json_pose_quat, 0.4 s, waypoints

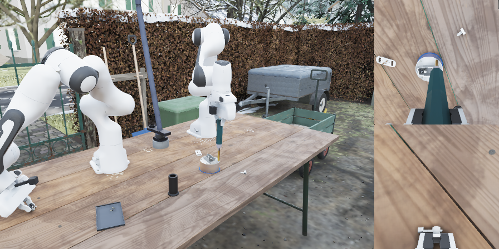R 171 -779 780, 40 48 -79, 79 -61 3, 7. L 454 10 1013, 0 -1 -100, 94 -34 0, 28. Camera 1232 -954 1387, -69 66 -30, 69 72 0
{"right": {"position": [0.171, -0.779, 0.780], "rotation": [0.132, -0.846, -0.421, -0.299], "gripper": 0.007}, "left": {"position": [0.454, 0.010, 1.013], "rotation": [0.005, 0.819, 0.574, -0.004], "gripper": 0.028}}

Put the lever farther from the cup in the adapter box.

{"right": {"position": [0.170, -0.778, 0.783], "rotation": [0.122, -0.854, -0.425, -0.275], "gripper": 0.000}, "left": {"position": [0.454, 0.010, 1.014], "rotation": [0.004, 0.819, 0.574, -0.002], "gripper": 0.000}}
